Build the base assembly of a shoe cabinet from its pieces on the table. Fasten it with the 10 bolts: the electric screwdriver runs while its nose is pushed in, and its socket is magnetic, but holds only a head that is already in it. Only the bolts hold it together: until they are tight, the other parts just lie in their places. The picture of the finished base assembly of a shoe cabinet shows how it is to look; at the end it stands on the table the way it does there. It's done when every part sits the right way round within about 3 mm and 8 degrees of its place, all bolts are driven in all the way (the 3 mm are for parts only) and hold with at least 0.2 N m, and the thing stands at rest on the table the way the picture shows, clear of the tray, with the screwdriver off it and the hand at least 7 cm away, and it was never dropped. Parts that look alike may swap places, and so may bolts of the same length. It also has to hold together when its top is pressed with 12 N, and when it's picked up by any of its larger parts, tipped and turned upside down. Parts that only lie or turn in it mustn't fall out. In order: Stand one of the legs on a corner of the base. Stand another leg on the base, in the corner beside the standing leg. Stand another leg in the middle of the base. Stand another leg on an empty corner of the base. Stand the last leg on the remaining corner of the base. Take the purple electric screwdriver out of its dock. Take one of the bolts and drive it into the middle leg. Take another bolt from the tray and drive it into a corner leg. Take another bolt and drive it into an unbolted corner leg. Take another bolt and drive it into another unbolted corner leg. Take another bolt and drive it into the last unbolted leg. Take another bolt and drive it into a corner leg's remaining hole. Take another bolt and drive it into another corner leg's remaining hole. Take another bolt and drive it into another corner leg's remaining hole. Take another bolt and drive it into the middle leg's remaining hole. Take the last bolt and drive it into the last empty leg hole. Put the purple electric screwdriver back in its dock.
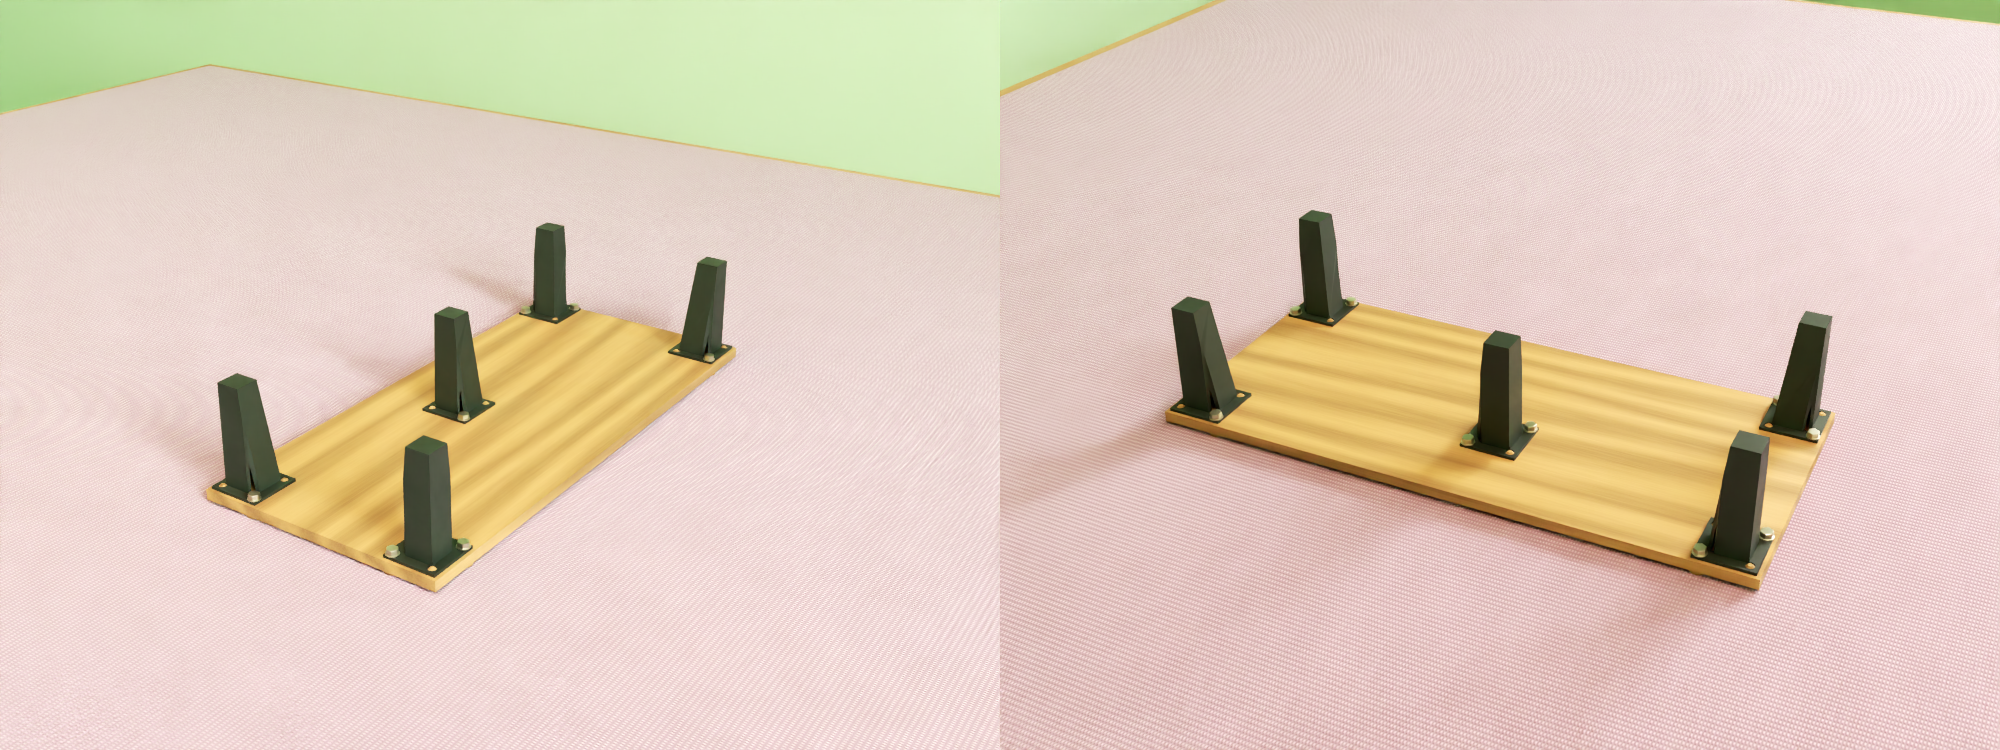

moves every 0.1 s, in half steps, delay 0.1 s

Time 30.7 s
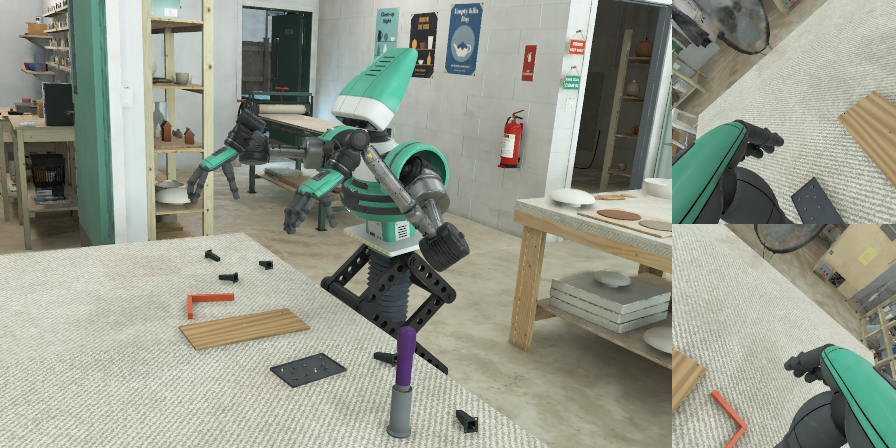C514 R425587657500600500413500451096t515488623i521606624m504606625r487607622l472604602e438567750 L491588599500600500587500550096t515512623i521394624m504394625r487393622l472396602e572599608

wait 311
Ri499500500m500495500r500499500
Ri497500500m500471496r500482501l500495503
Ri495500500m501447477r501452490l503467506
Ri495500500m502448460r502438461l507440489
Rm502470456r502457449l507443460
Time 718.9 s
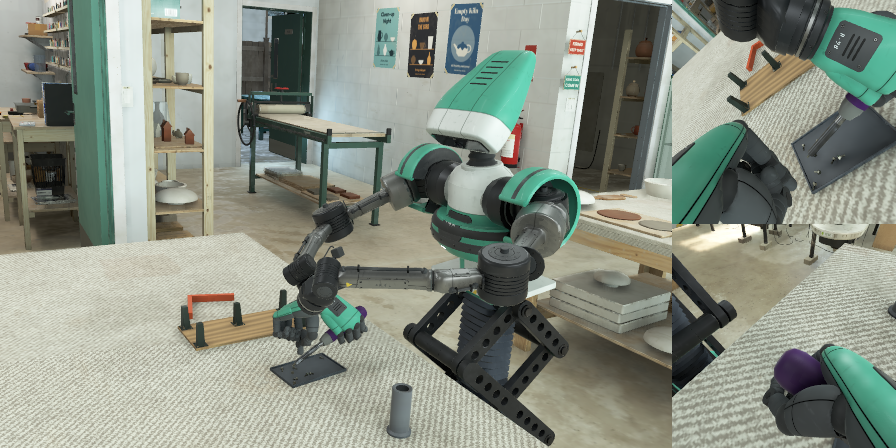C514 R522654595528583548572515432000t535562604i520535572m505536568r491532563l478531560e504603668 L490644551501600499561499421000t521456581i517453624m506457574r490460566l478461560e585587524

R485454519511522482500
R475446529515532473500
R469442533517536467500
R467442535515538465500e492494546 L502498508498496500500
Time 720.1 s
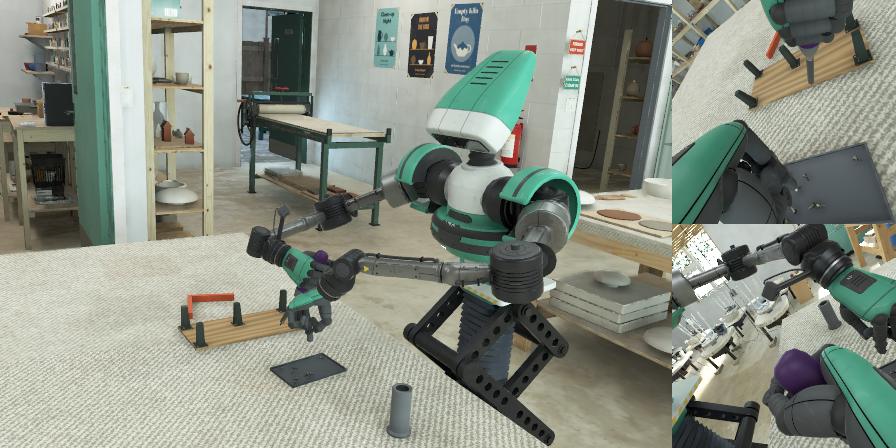C514 R508619614595529513514499401000t535562604i519535572m505536568r491532563l478531560e506602702 L495644573500600499588499452000t521456581i517453624m506457574r490460566l478461560e589584521

R477448537493536462500e534516571 L523508587500452500500
R477448537491536462500i502510483e546528567 L521506585500454500500
R479452537489536464500e552528562 L517504577500456500500
R483458531489530470500e546520551 L512500560500464502500
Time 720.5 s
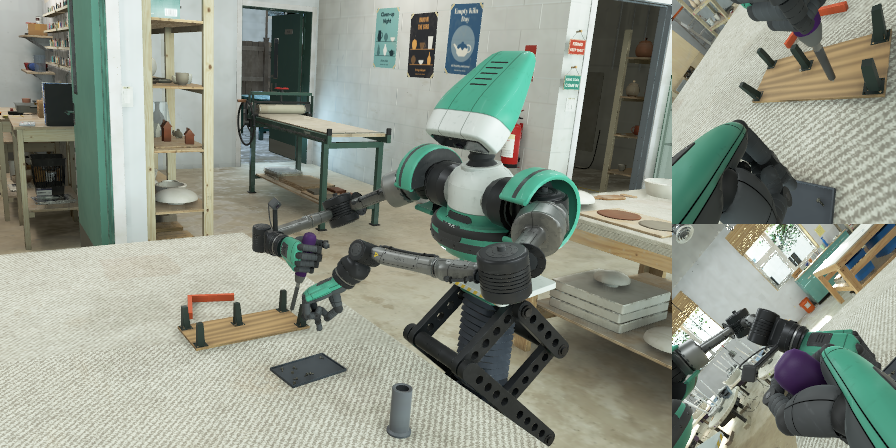C514 R503608620599502486487493401000t535562604i519535572m505536568r491532563l478531560e514606716 L500646590501600499599499483000t521456581i517453624m506457574r490460566l478461560e582588526

R489470522491522480500e537518535 L507498540500476502500
R494482512496512488500 L505498520500488500500
L502498506
hold
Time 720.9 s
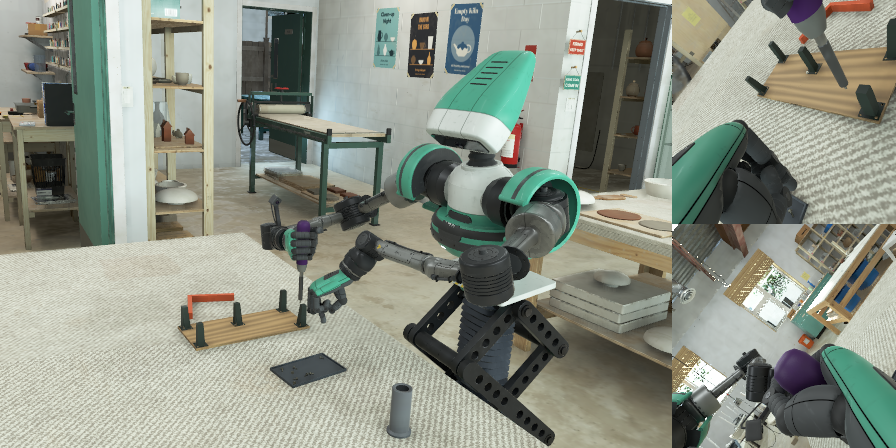C514 R501602624596488473472491404000t535562604i520535572m505536568r491532563l478531560e519609721 L501646598500600499600500498000t521456581i517453624m506457574r490460566l478461560e578590529

hold
hold
hold
hold
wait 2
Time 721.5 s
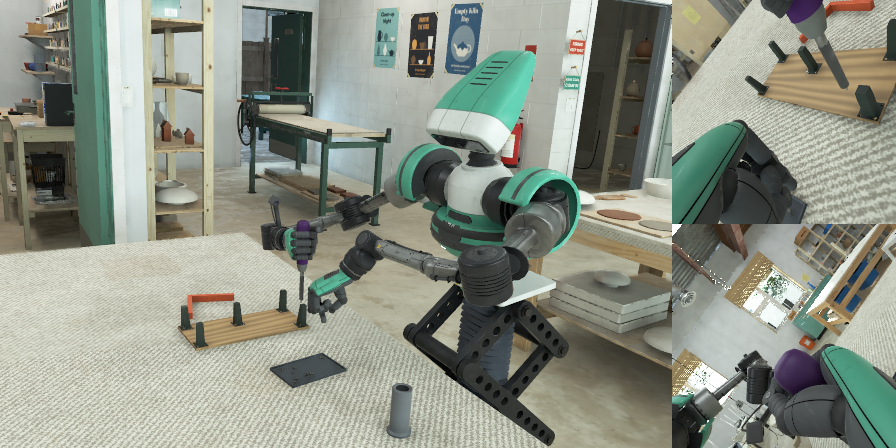C514 R501602624596487473472491404000t535562604i520535572m505536568r491532563l478531560e519609721 L502646598500600499600500498000t521456581i517453624m506457574r490460566l478461560e578590529

hold
R502498502502500502500
hold
hold
hold
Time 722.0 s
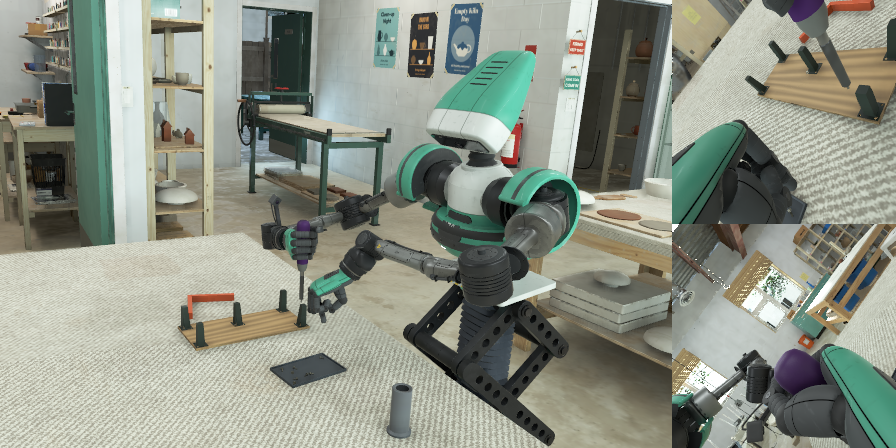C514 R501602624596488473472492404000t535562604i520535572m505536568r491532563l478531560e519608721 L502646598500600499600500498000t521456581i517453624m506457574r490460566l478461560e578589529

hold
hold
hold
hold
Rl499511489
hold
Ri502510483
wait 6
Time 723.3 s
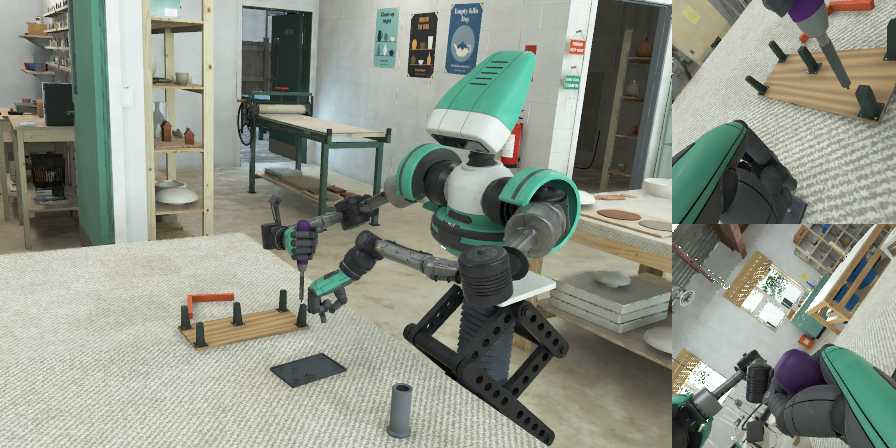C514 R501602624596488473472492404000t535562604i520535572m505536568r491532563l478531560e519608721 L502646598500600499600500498000t521456581i517453624m506457574r490460566l478461560e578589529

Rl500511488
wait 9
Rr499512492
hold
hold
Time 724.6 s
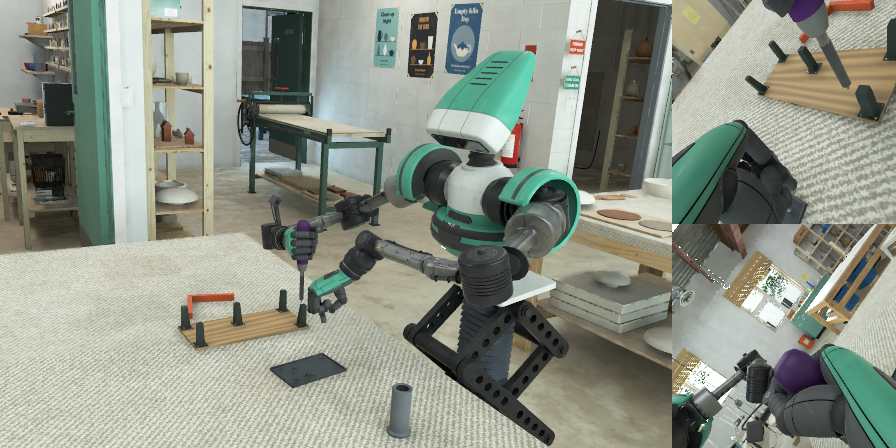C514 R501602624596488473472492404000t535562604i520535572m505536568r491532563l478531560e519608721 L502646598500600499600500498000t521456581i517453624m506457574r490460566l478461560e578589529

hold
hold
hold
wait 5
Rl499510488
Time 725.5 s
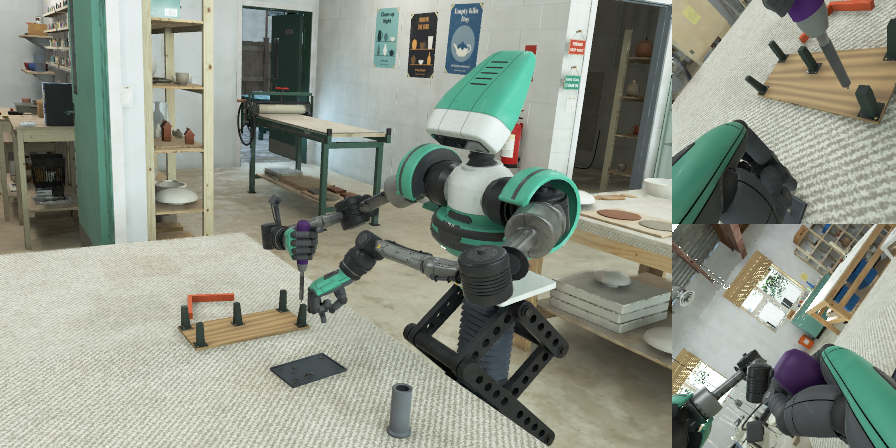C514 R501602624596488473472492404000t535562604i520535572m505536568r491532563l478531560e519608721 L502646598500600499600500498000t521456581i517453624m506457574r490460566l478461560e578590529

Rr498511491
hold
hold
hold
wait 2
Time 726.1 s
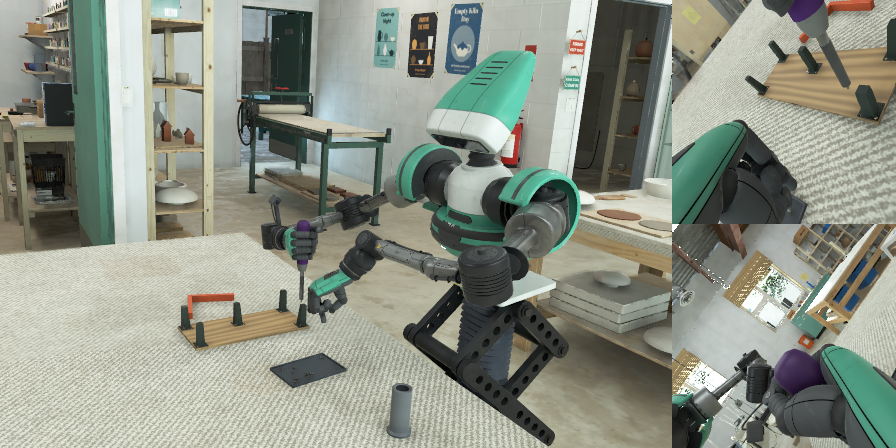C514 R501602624596488473472492404000t535562604i520535572m505536568r490532563l478531560e519608721 L502646598500600499600500498000t521456581i517453624m506457574r490460566l478461560e578589529

Rl500511489
hold
hold
Rr499512492
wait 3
R500498498
R498506496e504514490
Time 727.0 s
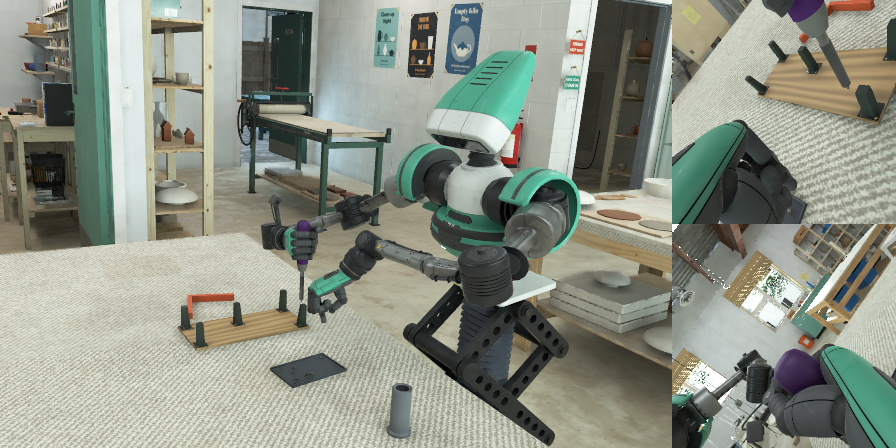C514 R501602624596488473472492404000t535562604i520535572m505536568r491532563l478531560e519608721 L502646598500600499600500498000t521456581i517453624m506457574r490460566l478461560e578590529

R496518494
R496534494e509530480
R498546496
R502550500e519536479
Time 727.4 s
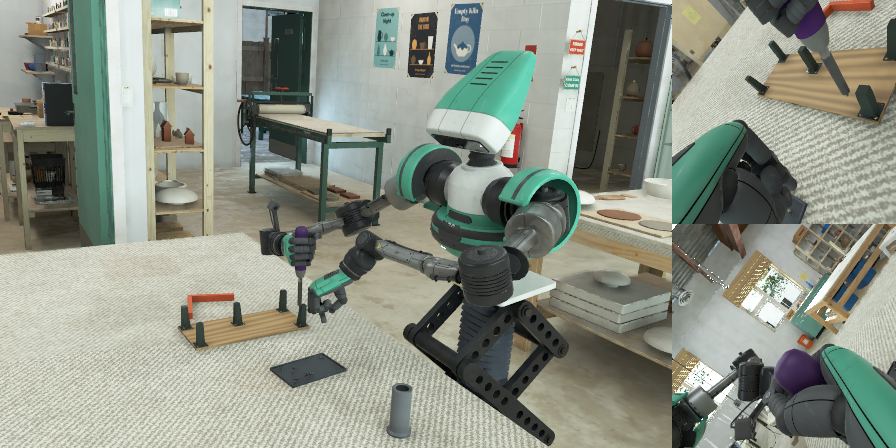C514 R500607623596488473472492404000t535562604i520535572m505536568r491532563l478531560e520612718 L502646598500600499600500498000t521456581i517453624m506457574r490460566l478461560e578589529

R504546502r499512491e521536479
R504536502
R504524502e512518488
R502512500
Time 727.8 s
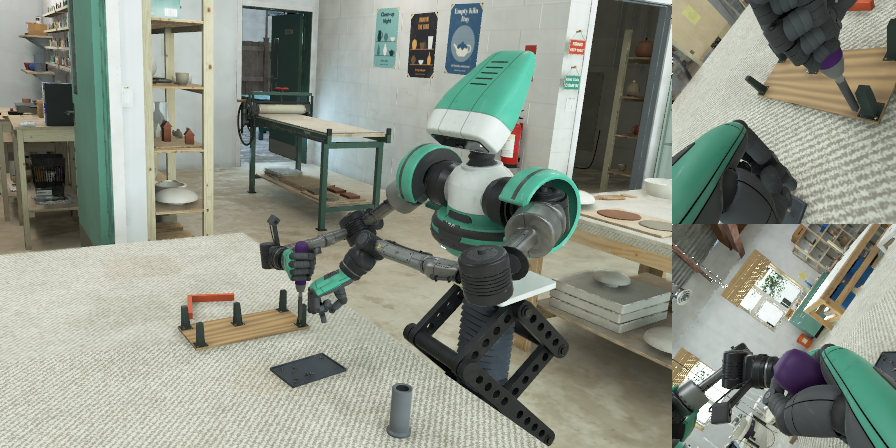C514 R500616623596488473472492404000t535562604i520535572m505536568r491532563l478531560e525620714 L502646598500600499600500498000t521456581i517453624m506457574r490460566l478461560e578589529

hold
hold
hold
hold
hold
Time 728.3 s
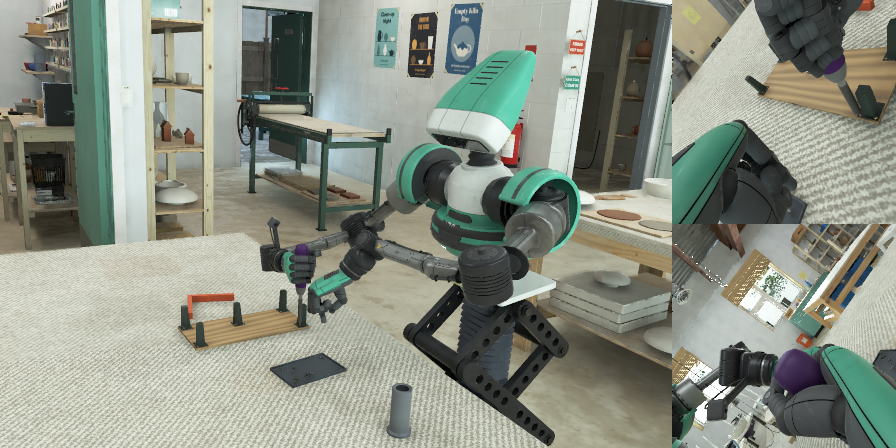C514 R500617623596488473472492404000t535562604i520535572m505536568r491532563l478531560e525620713 L502646598500600499600500498000t521456581i517453624m506457574r490460566l478461560e578589529

hold
hold
hold
hold
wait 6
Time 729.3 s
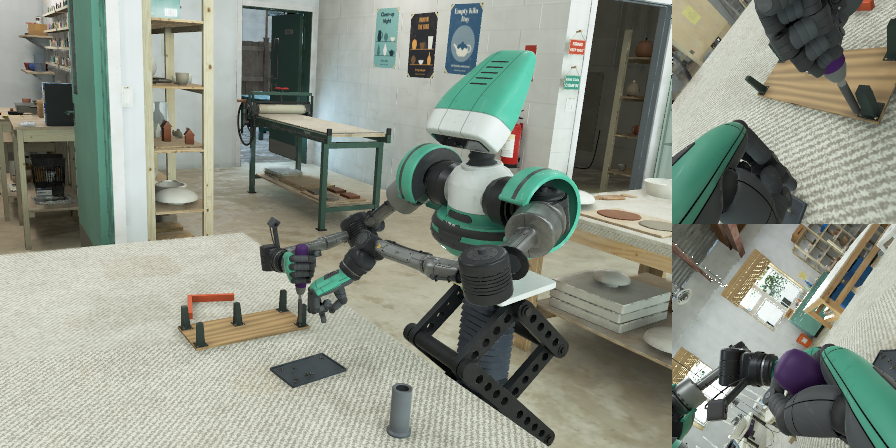C514 R500617623596488473472492404000t535562604i520535572m505536568r491532563l478531560e525620713 L502646598500600499600500498000t521456581i517453624m506457574r490460566l478461560e578589529

hold
hold
Rl499510488
hold
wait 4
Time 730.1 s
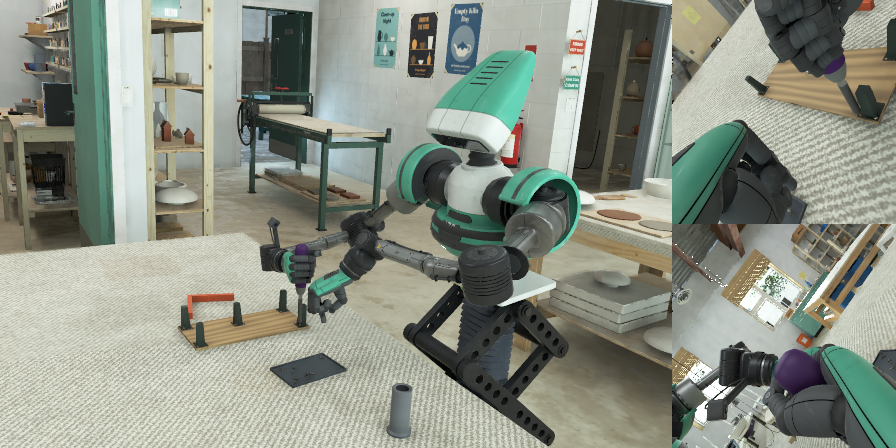C514 R500617623596488473472492404000t535562604i520535572m505536568r491532563l478531560e525620713 L502646598500600499600500498000t521456581i517453624m506457574r490460566l478461560e578589529

hold
hold
hold
hold
Rl500511488
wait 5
Rm500509489
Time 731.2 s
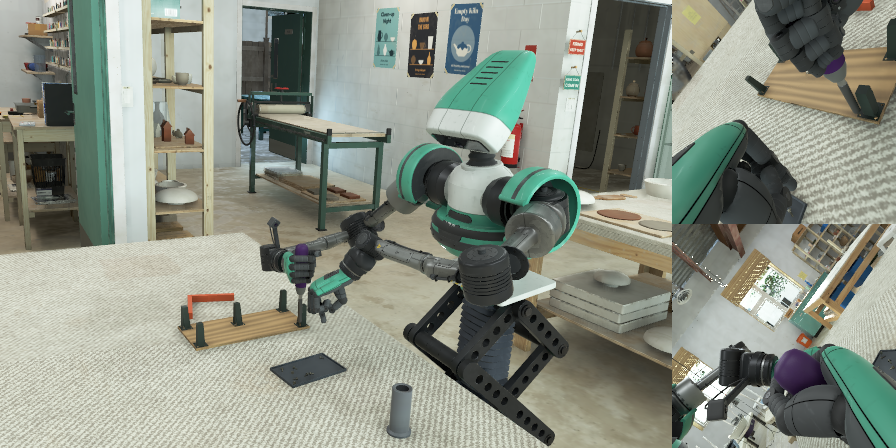C514 R500617623596488473472492404000t535562604i520535572m505536568r491532563l478531560e525620713 L502646598500600499600500498000t521456581i517453624m506457574r490460566l478461560e578589529

hold
R500500500
R502502502
R502504502
R500506502
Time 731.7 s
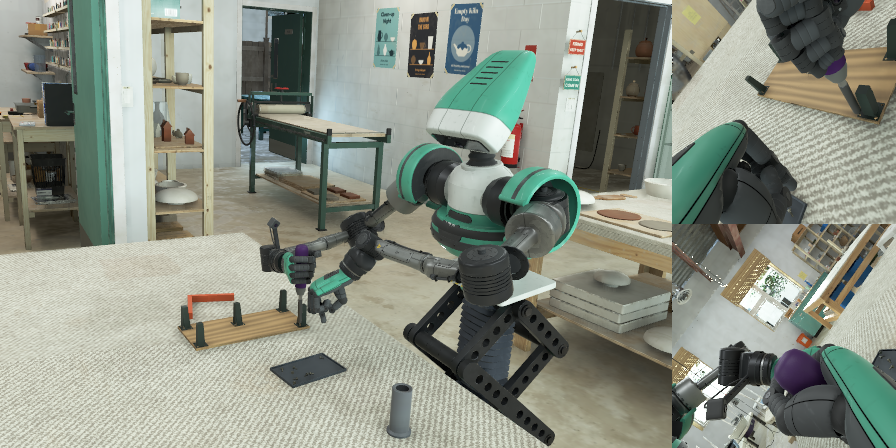C514 R501618623596488473472492404000t535562604i520535572m505536569r491532563l478531560e525621713 L502646598500600499600500498000t521456581i517453624m506457574r490460566l478461560e578589529

R500504500
Rm501509488
hold
R502500500
hold
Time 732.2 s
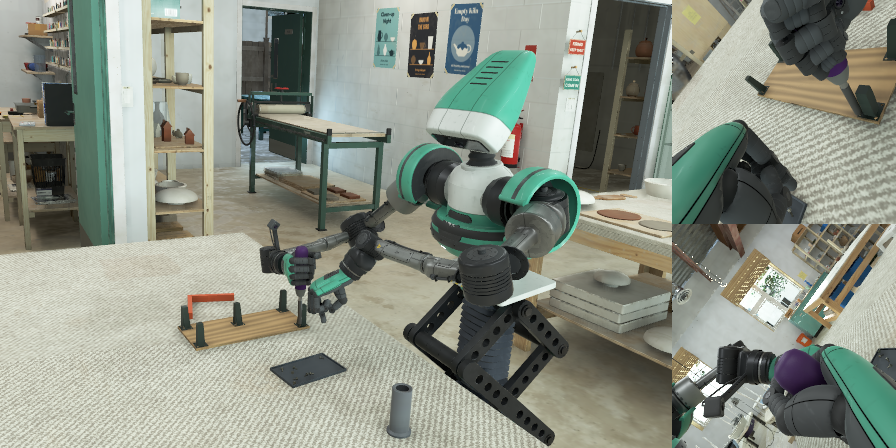C514 R500619623596488473472492404000t535562604i520535572m505536568r491532563l478531560e525621713 L502646598500600499600500498000t521456581i517453624m506457574r490460566l478461560e578589529

R498498502
R496498500
Rl500511489
R500498498
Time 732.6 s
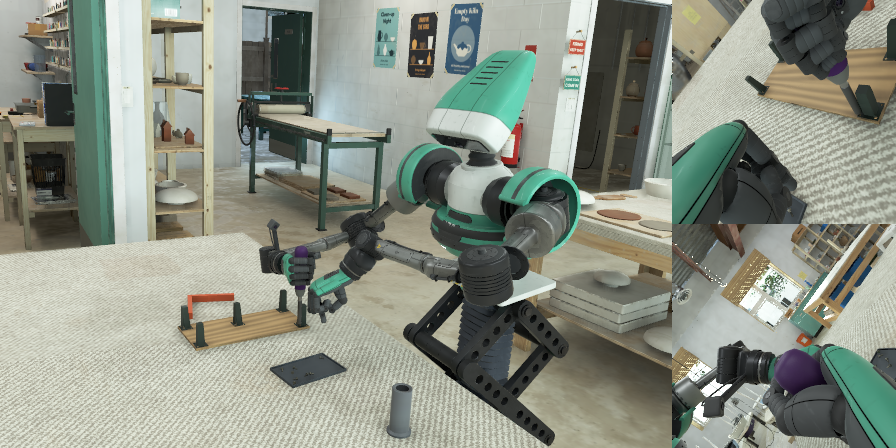C514 R500619624596488473472492404000t535562604i520535572m505536568r491532563l478531560e525621712 L502646598500600499600500498000t521456581i517453624m506457574r490460566l478461560e578589529

R502498498
R504500498
R504500502
R502502504
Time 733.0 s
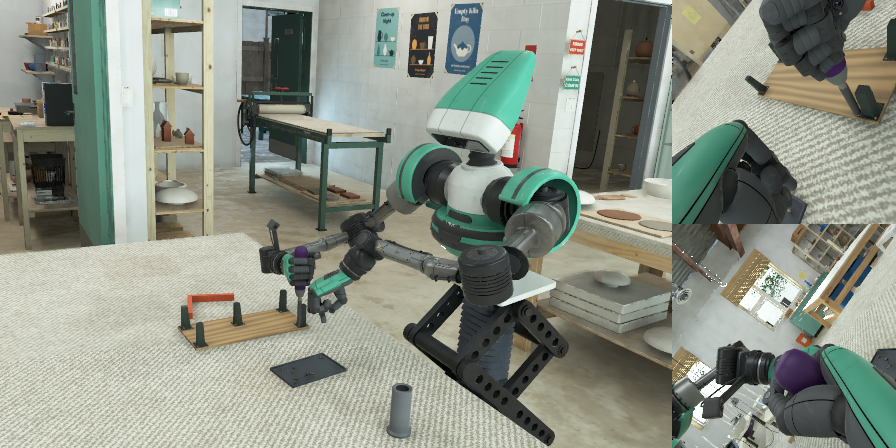C514 R500619623596488473472492404000t535562604i520535572m505536569r491532563l478531560e525621713 L502646598500600499600500498000t521456581i517453624m506457574r490460566l478461560e578589529

R498500502i503510483m501509488
hold
R498498498
R500498498i502510483
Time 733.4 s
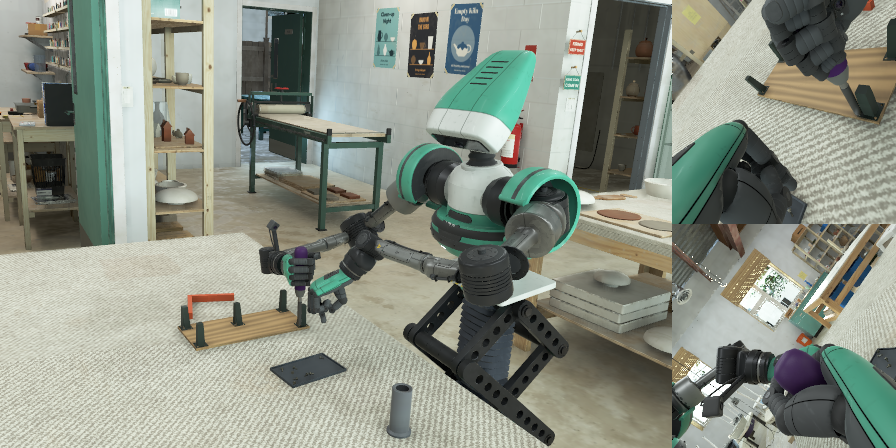C514 R500619623596487473472492404000t536562604i520535572m506536569r491532563l478531560e525621712 L502646598500600499600500498000t521456581i517453624m506457574r490460566l478461560e578589529

R502498498
R504498500
R502498502l499510488
R502496502
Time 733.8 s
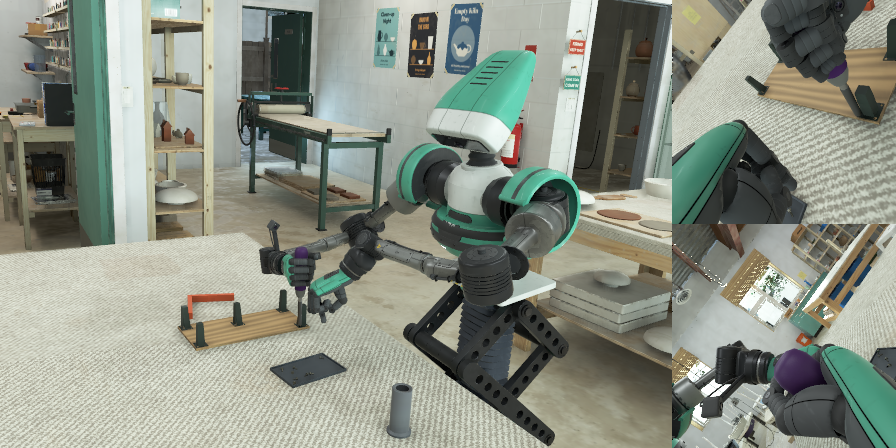C514 R500619623596488473472492404000t536562604i520535572m506536569r491532563l478531560e525621712 L502646598500600499600500498000t521456581i517453624m506457574r490460566l478461560e578589529

R500496502
hold
R498498500
R500498498
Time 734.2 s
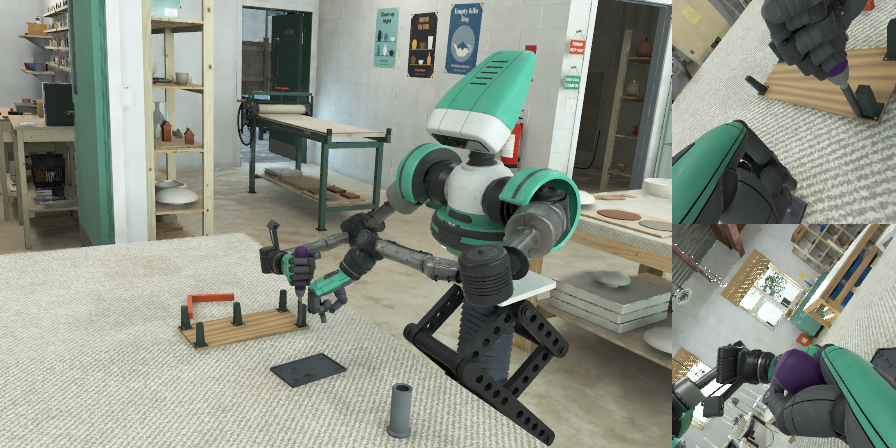C514 R500619623596488473472492404000t536562604i520535572m506536568r491532563l478531560e525621713 L502646598500600499600500498000t521456581i517453624m506457574r490460566l478461560e578589529

hold
R504500500
R502500502
Ri501510483
R500500502
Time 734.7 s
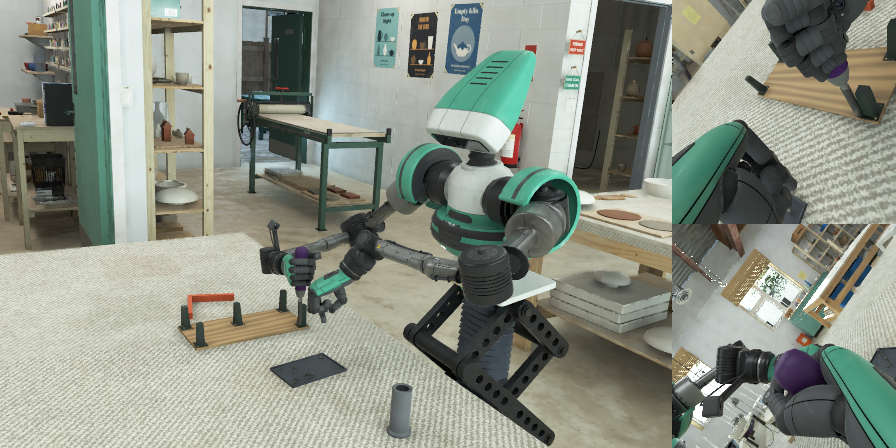C514 R500619623596488473472492404000t536562604i520535572m506536568r491532563l478531560e525621712 L502646598500600499600500498000t521456581i517453624m506457574r490460566l478461560e578589529

R500502500
hold
R500498500
Ri502510483
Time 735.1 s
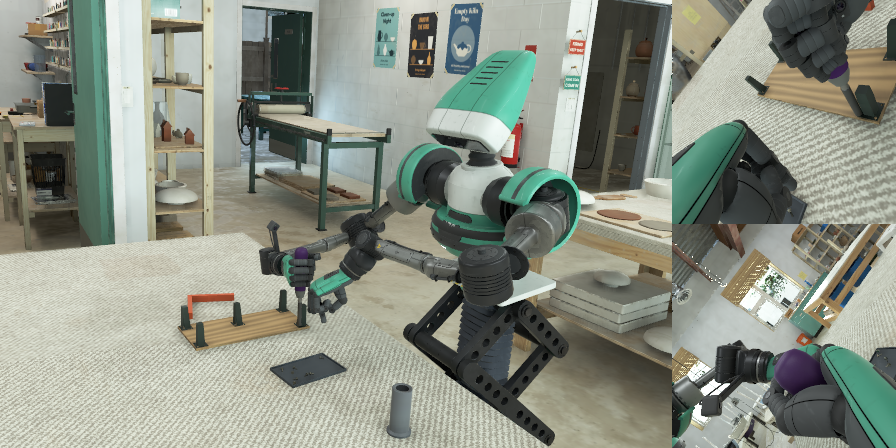C514 R500620623596488473472492404000t535562604i519535572m506536569r491532563l478531560e525621712 L502646598500600499600500498000t521456581i517453624m506457574r490460566l478461560e578589529

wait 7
Rl500511488
hold
R498500500
R496502500500500498500
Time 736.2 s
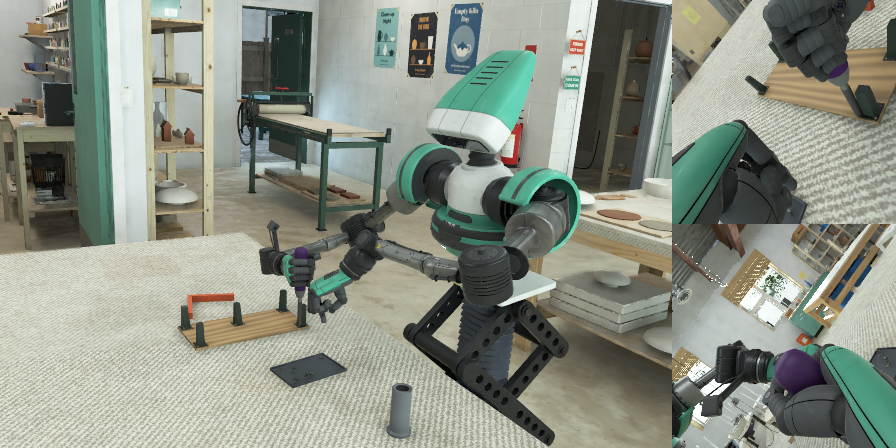C514 R500620623596487473472492404000t536562604i520535572m506536569r491532563l478531560e525621712 L502646598500600499600500498000t521456581i517453624m506457574r490460566l478461560e578589529

R492504502500500496500
R492506502500500496500
R490508500500500494500
R488510500500500494500
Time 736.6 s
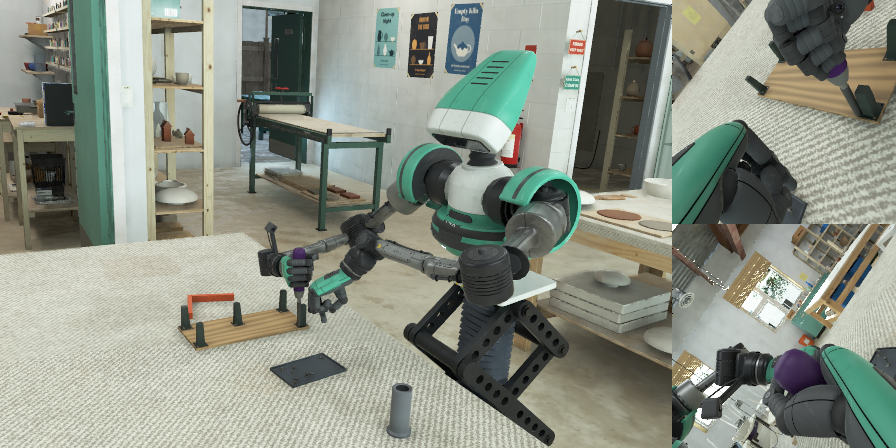C514 R498620624595484473472492404000t536562604i520535572m506536569r491532563l478531560e525622711 L502645598500600499600500498000t521456581i517453624m506457574r490460566l478461560e578589529

R490512502500500494500e504512486
hold
R498510500
R498510498l500511489
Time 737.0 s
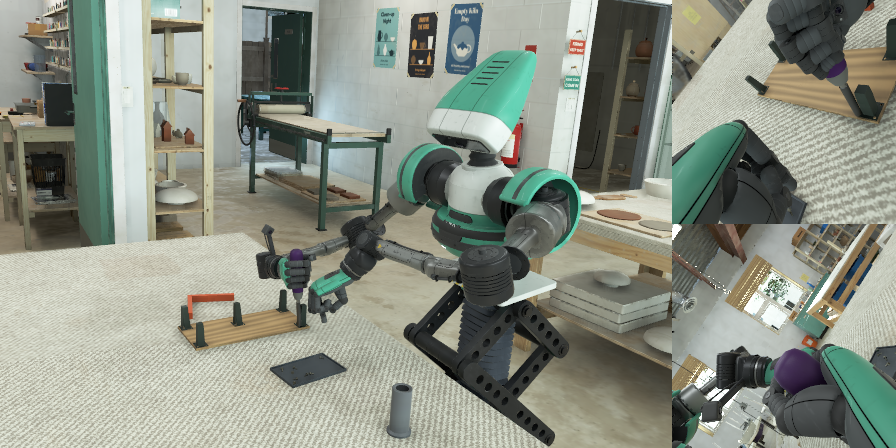C514 R497620624595482474472492404000t536562604i520535571m506536568r491532563l478531560e525623709 L502645598500600499600500498000t521456581i517453624m506457574r490460566l478461560e578589529

R498512498
hold
hold
R496514500
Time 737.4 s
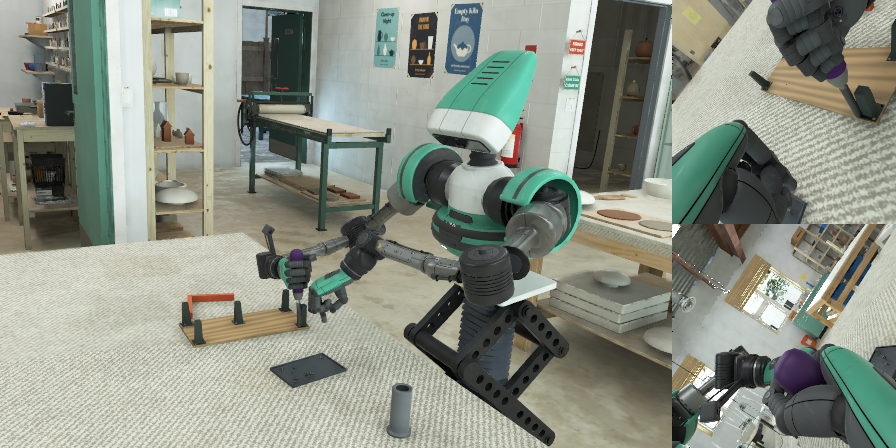C514 R498620624595482474472493404000t536562604i520535571m506536568r491532563l478531560e525623709 L502645598500600499600500498000t521456581i517453624m506457574r490460566l478461560e578589529

hold
hold
R496514500l499511488
R496514500r498512491
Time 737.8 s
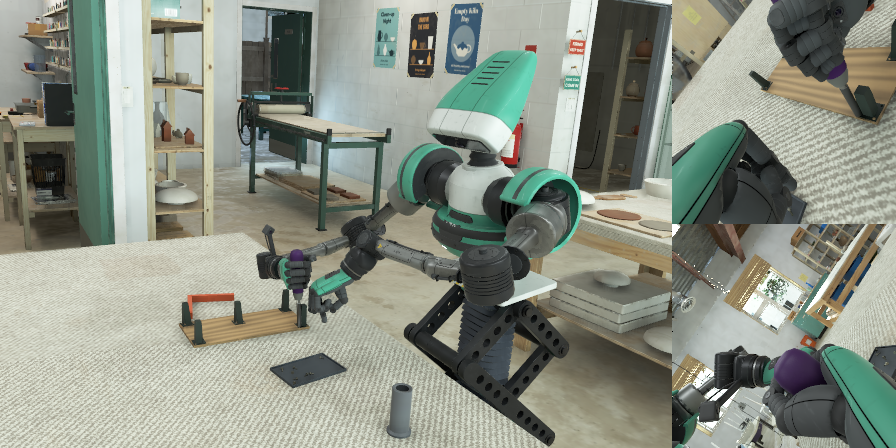C514 R498621624595482473472493404000t536562604i520535571m506536568r491532563l478531560e525623709 L502645598500600499600500498000t521456581i517453624m506457574r490460566l478461560e578589529

R496516500m500509488
hold
hold
R496516500
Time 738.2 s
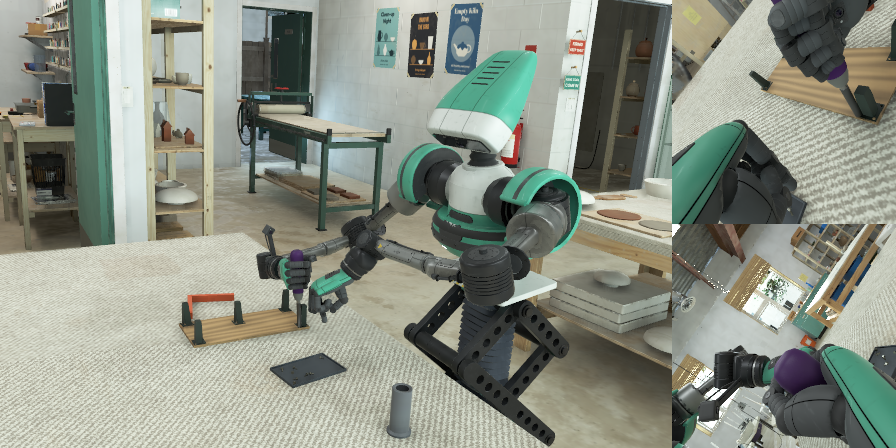C514 R498621624595482473472493404000t536562604i520535571m505536568r491532563l478531560e525623709 L502645598500600499600500498000t521456581i517453624m506457574r490460566l478461560e578589529

hold
hold
hold
hold
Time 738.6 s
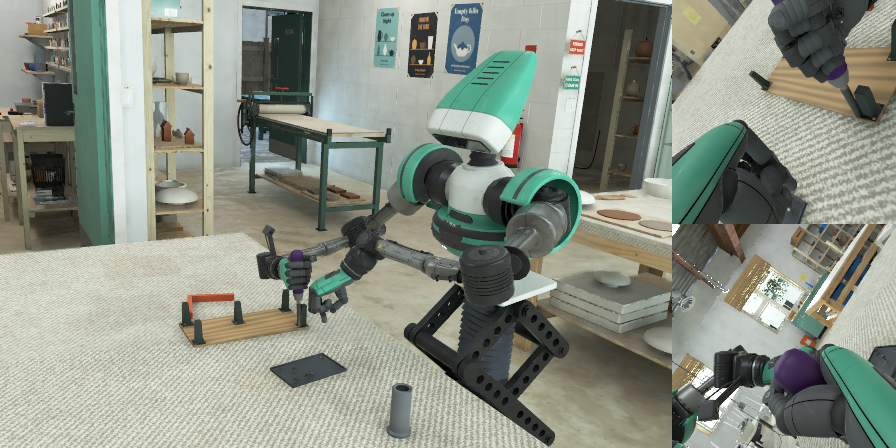C514 R498621624595482473472493404000t536562604i520535571m505536568r491532563l478531560e525623709 L502645598500600499600500498000t521456581i517453624m506457574r490460566l478461560e578589529

hold
hold
hold
Rl499510488
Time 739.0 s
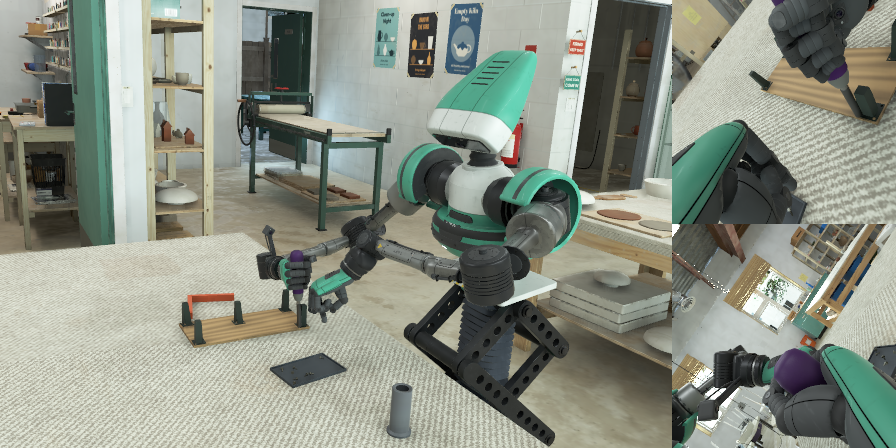C514 R498621624595482474472493404000t536562604i520535571m505536568r491532563l478531560e525623709 L502645598500600499600500498000t521456581i517453624m506457574r490460566l478461560e578589529

hold
Rr499512492
hold
hold
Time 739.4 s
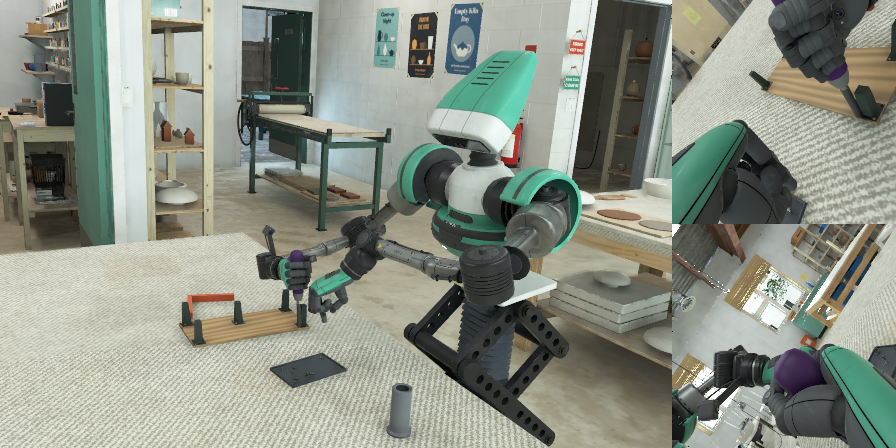C514 R498621624595482473472493404000t536562604i520535571m505536568r491532563l478531560e525623709 L502645598500600499600500498000t521456581i517453624m506457574r490460566l478461560e578589529

R496512500
R496508500
R498504500
R498498502
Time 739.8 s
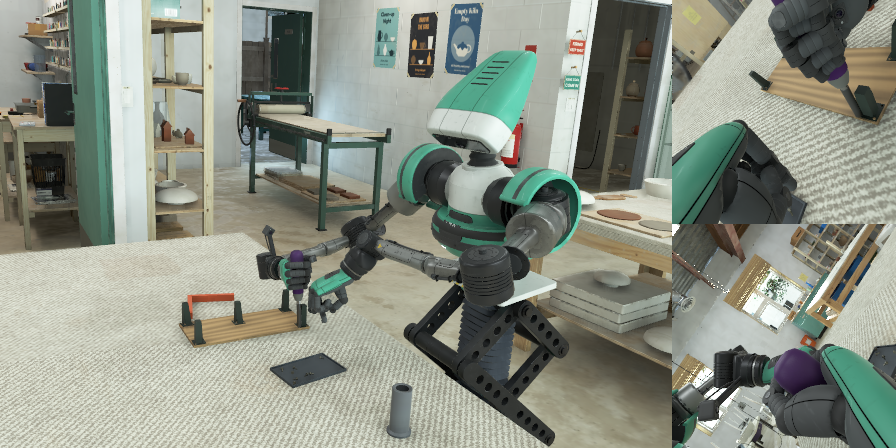C514 R498621624595482473472493404000t536562604i520535571m505536568r491532563l478531560e525623709 L502645598500600499600500498000t521456581i517453624m506457574r490460566l478461560e578589529

R498496502
Rl500511489
hold
hold
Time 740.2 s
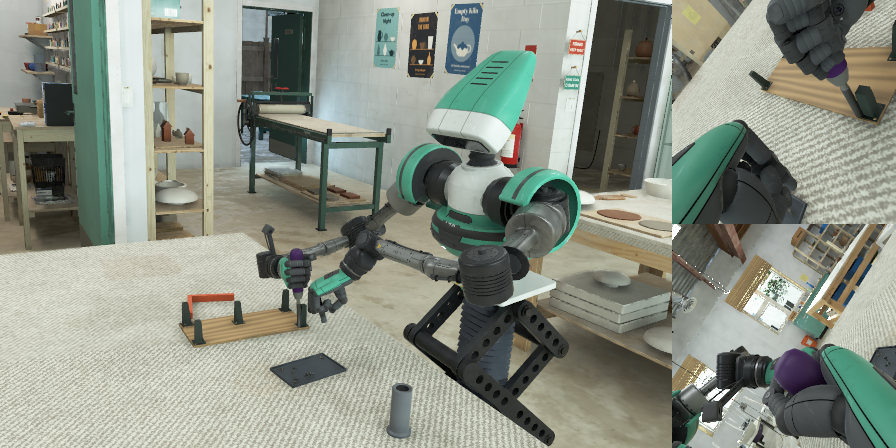C514 R498620624595481474472493404000t536562604i520535571m505536568r491532563l478531560e525623709 L502645598500600499600500498000t521456581i517453624m506457574r490460566l478461560e578589529

R500502500
hold
hold
Ri501510484
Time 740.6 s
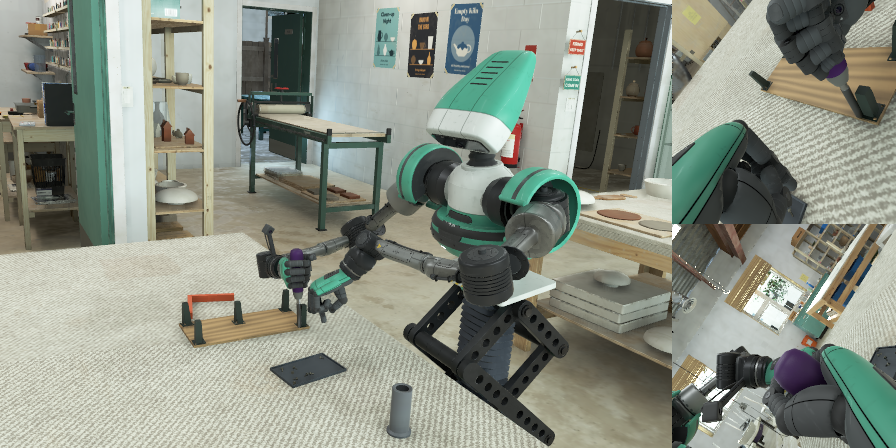C514 R498620624595481473472493404000t536562604i520535571m505536568r491532563l478531560e526623709 L502645598500600499600500498000t521456581i517453624m506457574r490460566l478461560e578589529

hold
hold
Rm501509488
hold
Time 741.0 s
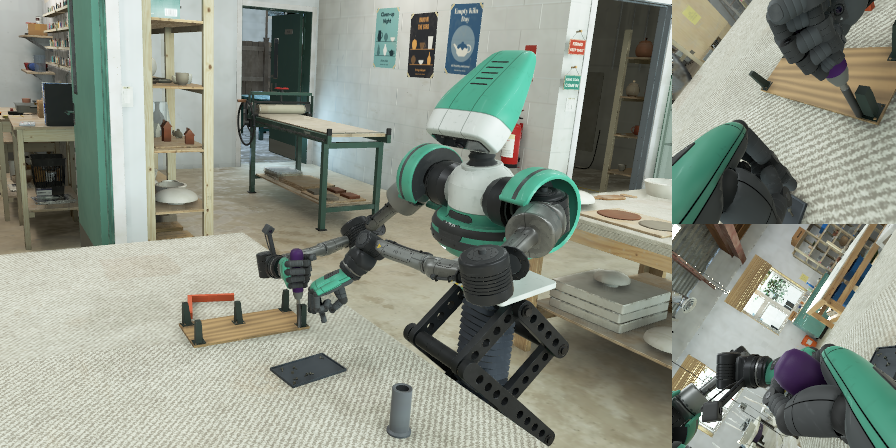C514 R498620624595482474472493404000t535562604i519535572m505536568r491532563l478531560e526623709 L502645598500600499600500498000t521456581i517453624m506457574r490460566l478461560e578589529

Rl499510488
hold
Ri502510484r498511491
R498502500
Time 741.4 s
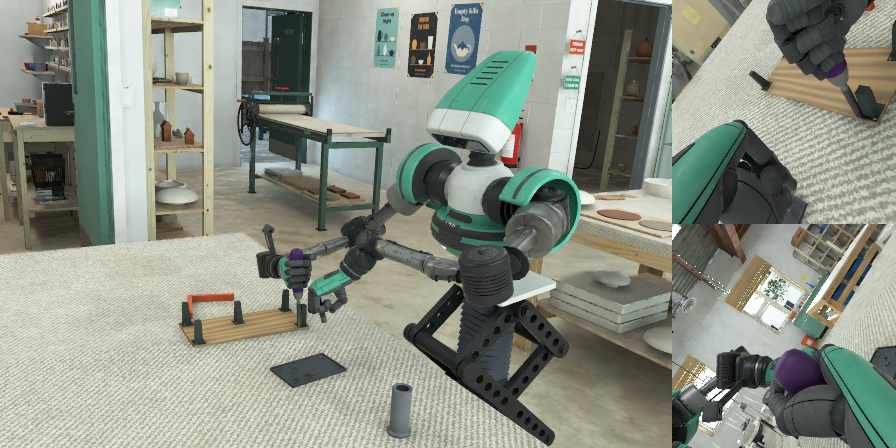C514 R498620624595482473472493404000t535562604i519535572m505536568r491532563l478531560e526623709 L502645598500600499600500498000t521456581i517453624m506457574r490460566l478461560e578589529

R488502496502500494500
R478500493506500486500
R468500491505500480500
R464500493505500478500
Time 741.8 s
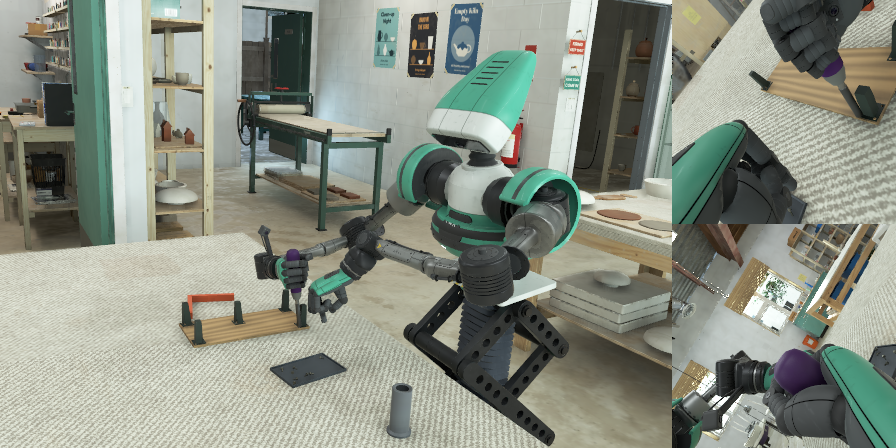C514 R495619623593476473471496404000t535562604i520535572m505536568r490532563l478531560e525623708 L502645598500600499600500498000t521456581i517453624m506457574r490460566l478461560e578589529

R462502493503500478500e495510464
R462502493503500478500
R462504495503500476500
R466502497503500480500l500511488
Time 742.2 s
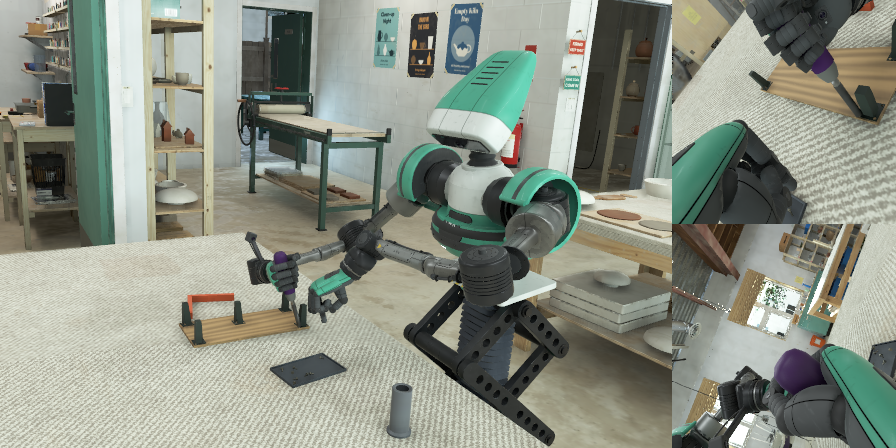C514 R486618622587460472472505404000t535562604i520535572m505536568r490532563l478531560e522624700 L502645598500600499600500498000t521456581i517453624m506457574r490460566l478461560e578589529

R480490497502500492500r499512492
R500472500498500506500
R522452503497500522500
R540444505495500534500
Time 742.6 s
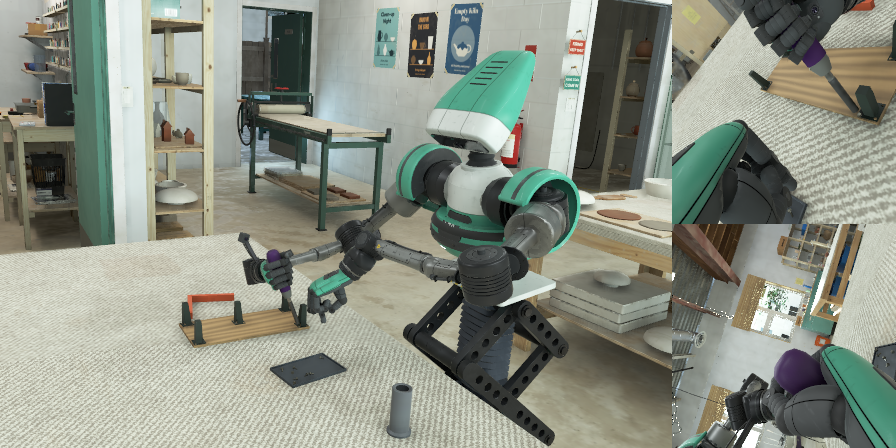C514 R485614621588461472471504404000t535562604i520535572m505536568r491532563l478531560e522624701 L501646598500600499600500498000t521456581i517453624m506457574r490460566l478461560e578589529

R552444506495500540500i502510483
R554448508495500538500
R544460507497500530500
R528470505497500520500m501509489
